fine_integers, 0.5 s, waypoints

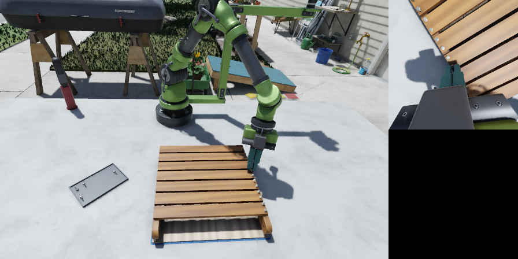R 384 248 71, 27 -10 -96, -35 -94 0, 6. Camera 838 10 551, -80 8 -60, 7 100 5
38390,24781,7062,30121,-5384,4369,598

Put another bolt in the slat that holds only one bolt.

38393,24785,7044,30122,-5376,4386,2098
